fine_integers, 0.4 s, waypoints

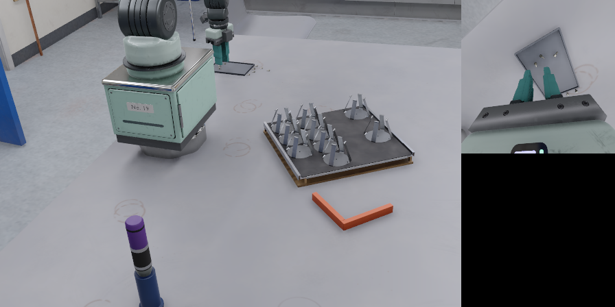R -43 502 42, 0 0 -100, 35 94 0, 24. Camera 714 -1230 812, -34 78 -52, 93 36 -7
-4285,50175,4190,5620,30906,34,2408

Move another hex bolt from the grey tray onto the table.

-4834,50088,4275,5776,30878,45,2408
